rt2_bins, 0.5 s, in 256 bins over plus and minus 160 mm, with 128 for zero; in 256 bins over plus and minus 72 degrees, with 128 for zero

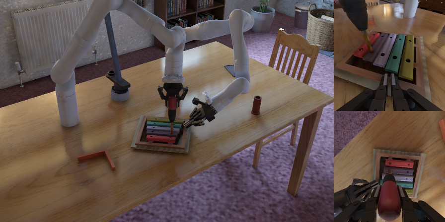R 478 -10 211, 0 -1 -100, -63 -78 0, 35. L 473 98 49, -36 -70 -62, -89 46 0, 6. Camera 1621 -916 1126, -66 51 -55, 60 80 2

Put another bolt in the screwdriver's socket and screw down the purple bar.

0 128 128 128 128 128 128 255 128 128 128 128 128 128 231
